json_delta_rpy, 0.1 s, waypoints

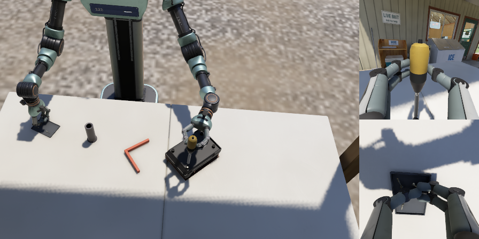R 538 -323 773, 1 4 -100, -96 28 0, 0, tips 0 -4 129, 12 4 130, -12 3 130. L 767 394 1028, 94 -35 2, -35 -94 0, 30, tips 0 23 144, 12 -24 146, -12 -25 146. Base. Camera 1479 285 2164, -59 4 -81, -3 100 7

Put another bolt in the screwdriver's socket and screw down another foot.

{"right": {"position": {"x": -1.0, "y": 10.6, "z": 18.6}, "rotation": {"roll": 3.6, "pitch": -0.3, "yaw": -6.6}, "thumb": {"thumb_x": 0.0, "thumb_y": 5.3, "thumb_z": -3.3}, "index": {"index_x": 0.0, "index_y": -4.7, "index_z": -2.3}, "middle": {"middle_x": 0.0, "middle_y": -3.8, "middle_z": -2.2}}, "left": {"position": {"x": -15.8, "y": -19.2, "z": 3.9}, "rotation": {"roll": 0.2, "pitch": -0.8, "yaw": 0.0}, "grip": 0.13, "thumb": {"thumb_x": 0.0, "thumb_y": -24.7, "thumb_z": -10.5}, "index": {"index_x": 0.0, "index_y": 18.6, "index_z": -6.1}, "middle": {"middle_x": 0.0, "middle_y": 18.7, "middle_z": -6.3}}, "base": {"forward": -0.5, "left": 0.3, "turn_left": 0.0}}
